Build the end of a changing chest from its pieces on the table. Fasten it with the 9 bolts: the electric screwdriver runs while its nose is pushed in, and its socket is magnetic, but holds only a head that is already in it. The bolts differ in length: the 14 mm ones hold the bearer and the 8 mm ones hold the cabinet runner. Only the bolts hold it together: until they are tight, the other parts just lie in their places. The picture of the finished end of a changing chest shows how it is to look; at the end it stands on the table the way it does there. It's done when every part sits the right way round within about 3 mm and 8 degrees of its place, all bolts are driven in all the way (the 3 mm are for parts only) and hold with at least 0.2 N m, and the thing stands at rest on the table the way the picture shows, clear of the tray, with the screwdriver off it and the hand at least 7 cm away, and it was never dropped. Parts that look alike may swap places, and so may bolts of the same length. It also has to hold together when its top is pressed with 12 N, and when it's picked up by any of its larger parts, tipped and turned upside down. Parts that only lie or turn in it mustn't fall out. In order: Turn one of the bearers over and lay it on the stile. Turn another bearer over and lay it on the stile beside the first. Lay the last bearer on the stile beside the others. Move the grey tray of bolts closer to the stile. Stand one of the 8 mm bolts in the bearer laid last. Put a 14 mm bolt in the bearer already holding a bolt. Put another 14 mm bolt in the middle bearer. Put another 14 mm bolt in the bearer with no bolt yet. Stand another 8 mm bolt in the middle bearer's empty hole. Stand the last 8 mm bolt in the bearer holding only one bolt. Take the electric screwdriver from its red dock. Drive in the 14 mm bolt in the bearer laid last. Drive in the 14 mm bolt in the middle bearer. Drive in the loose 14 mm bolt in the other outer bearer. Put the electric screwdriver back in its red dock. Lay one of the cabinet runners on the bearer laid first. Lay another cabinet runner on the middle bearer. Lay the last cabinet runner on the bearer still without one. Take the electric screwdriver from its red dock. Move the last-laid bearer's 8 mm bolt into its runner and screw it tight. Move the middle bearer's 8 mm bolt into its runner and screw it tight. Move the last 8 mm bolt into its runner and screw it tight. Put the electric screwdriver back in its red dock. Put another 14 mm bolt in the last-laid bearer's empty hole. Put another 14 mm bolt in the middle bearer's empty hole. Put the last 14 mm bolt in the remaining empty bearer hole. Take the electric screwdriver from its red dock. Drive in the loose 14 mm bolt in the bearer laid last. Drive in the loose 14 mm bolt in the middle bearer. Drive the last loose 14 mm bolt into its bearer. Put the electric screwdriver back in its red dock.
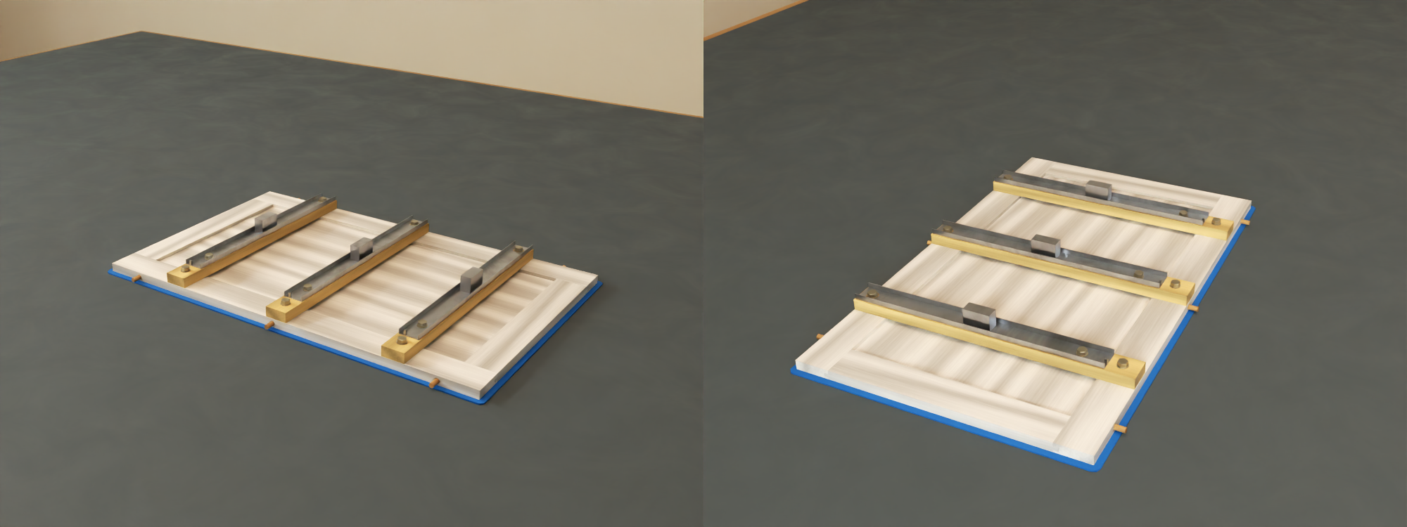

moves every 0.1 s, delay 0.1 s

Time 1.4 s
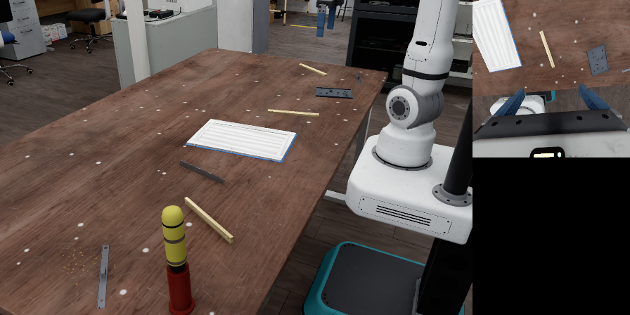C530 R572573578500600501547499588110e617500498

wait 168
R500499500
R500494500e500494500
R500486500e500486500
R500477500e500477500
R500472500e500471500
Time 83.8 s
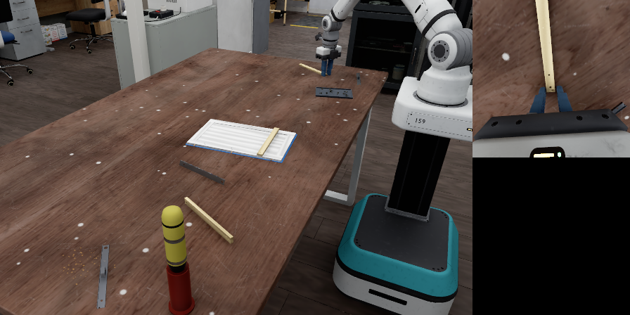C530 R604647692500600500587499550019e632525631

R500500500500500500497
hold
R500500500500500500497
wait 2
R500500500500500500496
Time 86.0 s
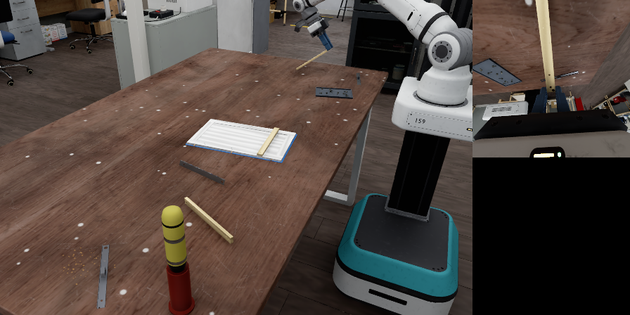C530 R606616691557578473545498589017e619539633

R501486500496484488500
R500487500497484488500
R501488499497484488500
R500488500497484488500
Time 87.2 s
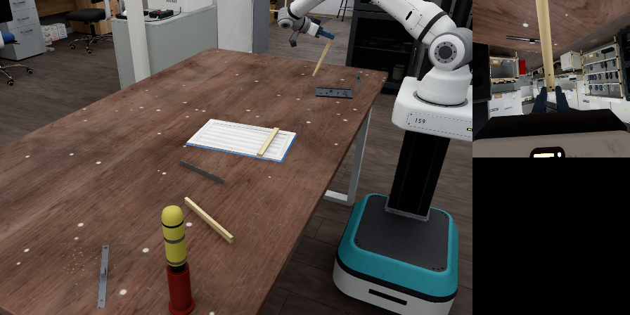C530 R607603690592534521478498598017e607535621

R499494499504486487500
R500496499505487486500
R500498499506488484500
R500498498507489484500
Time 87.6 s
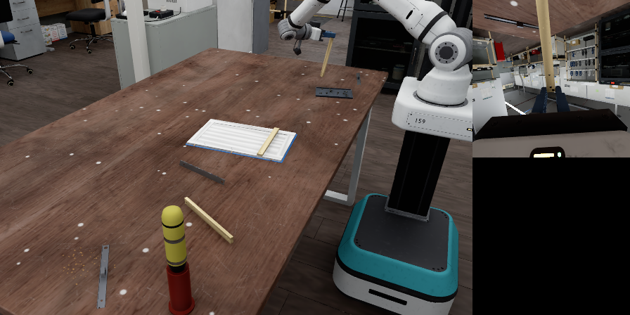C530 R607600690590515540460499591017e604532617

R499500498508491484500
R498501497509494484500
R493503495506496490500
R486504492501498497500
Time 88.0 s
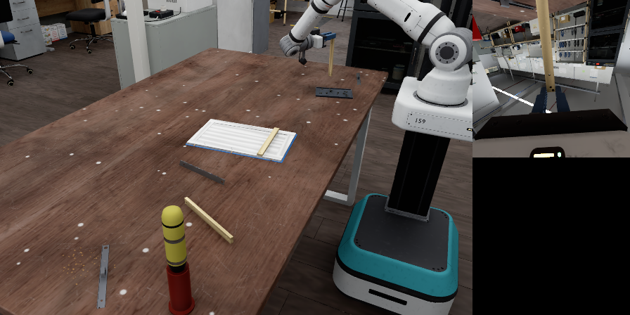C530 R606601689586490550449499586017e601537617

R479503488497499504500
R475505485495500508500
R475506485493500512500
R476506485491500515500
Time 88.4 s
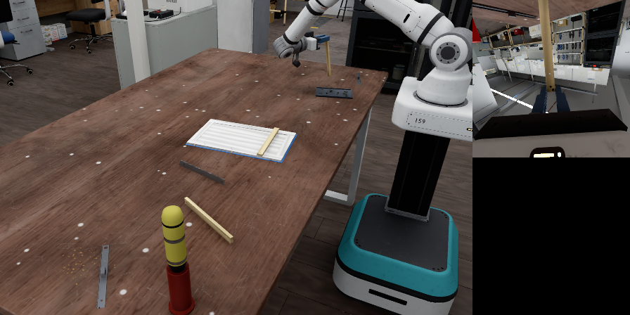C530 R598603684585497552448500585017e597538613

R477507486490500517500
R477509486490501518500
R477512486489500518500
R478514487489500518500
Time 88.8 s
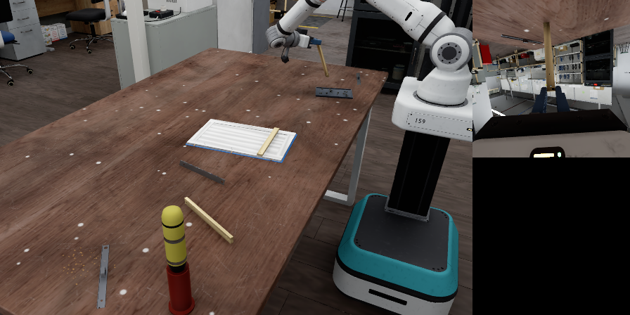C530 R588606678583524550449499586017e596533607

R479515487489500518500
R479516488489500518500
R480518488490500518500
R482519488490500518500
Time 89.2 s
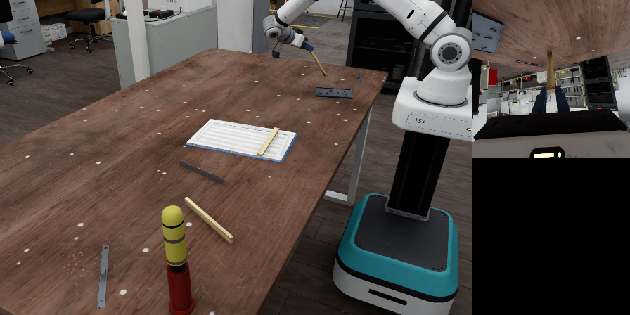C530 R579612673574551545449499586017e597528604

R484520489489500518500
R485520490489500518500
R485521492489500518500
R485523492489500518500
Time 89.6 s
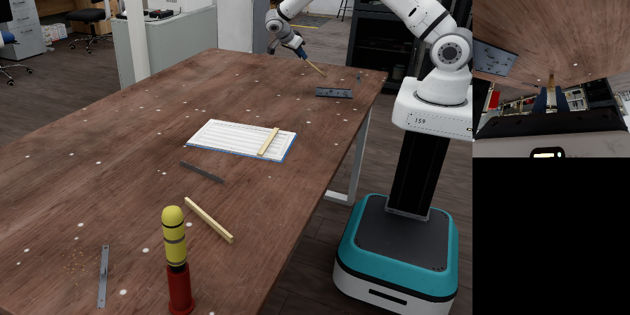C530 R572620668558573535449499586017e599524603

R488524492489500517500
R491524493490500517500
R493521495491500516500
R494518496492500513500
